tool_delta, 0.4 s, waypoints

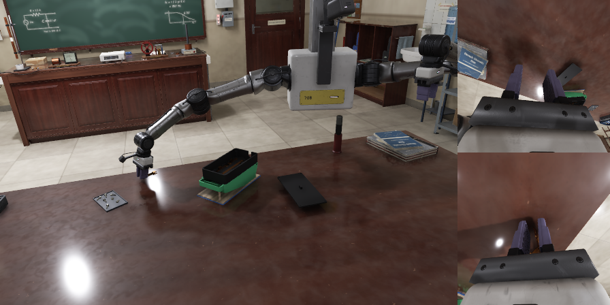R -462 755 1481, -19 98 -5, -69 -10 72, 18. L 690 363 1221, 1 100 -1, -81 0 -58, 39. Base. Camera 779, -2 41 91, 100 6 0

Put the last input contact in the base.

R500500504500500500500 L500500500500500500500 B500500500
